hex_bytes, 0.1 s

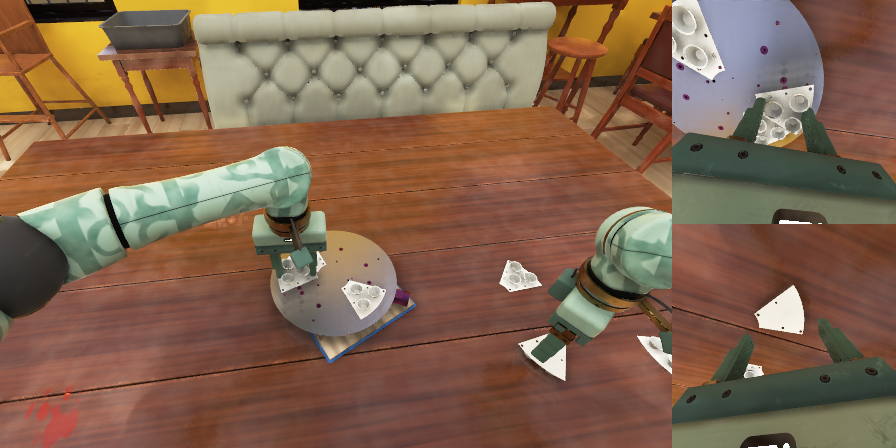R 340 480 232, 0 100 0, -77 0 -64, 84. L -72 479 354, 0 100 0, -100 0 -8, 48. Base. Head -8 46. Camera 1301, 0 72 70, 100 0 0

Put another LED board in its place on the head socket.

8027FB8078008008003C88008008008008008009AD800800800800800
